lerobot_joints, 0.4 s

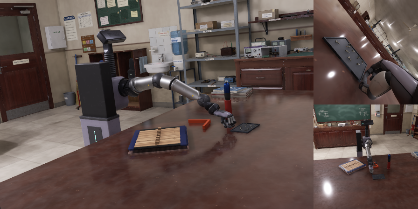R joints 41 112 69 47 -38 -12 16, 19 -841 15, 0 -25 -97, -2 -97 25, 0, tips 15 35 89, 16 43 91, 5 36 56, -9 35 50. Torso joints 605. Base. Camera -1496 -1586 526, 76 61 -20, 60 -79 -11
{"j1.pos": 41.5, "j2.pos": 112.3, "j3.pos": 68.5, "j4.pos": 46.8, "j5.pos": -38.2, "j6.pos": -12.4, "j7.pos": 16.2, "grip.pos": 0, "thumb_x.pos": 15.1, "thumb_y.pos": 34.9, "thumb_z.pos": 88.9, "index_x.pos": 16.0, "index_y.pos": 43.1, "index_z.pos": 90.9, "middle_x.pos": 5.4, "middle_y.pos": 36.4, "middle_z.pos": 56.3, "ring_x.pos": -8.6, "ring_y.pos": 34.8, "ring_z.pos": 50.3, "t1.pos": 605.1, "forward.pos": 0.0, "left.pos": 0.0, "turn_left.pos": 0.0}

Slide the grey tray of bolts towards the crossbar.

{"j1.pos": 36.5, "j2.pos": 105.4, "j3.pos": 77.4, "j4.pos": 34.9, "j5.pos": -39.1, "j6.pos": -26.1, "j7.pos": 17.5, "grip.pos": 9, "thumb_x.pos": 15.1, "thumb_y.pos": 25.1, "thumb_z.pos": 90.9, "index_x.pos": 14.7, "index_y.pos": 53.7, "index_z.pos": 91.8, "middle_x.pos": 5.1, "middle_y.pos": 36.5, "middle_z.pos": 60.0, "ring_x.pos": -8.7, "ring_y.pos": 33.9, "ring_z.pos": 54.7, "t1.pos": 605.1, "forward.pos": 0.0, "left.pos": 0.0, "turn_left.pos": 0.0}
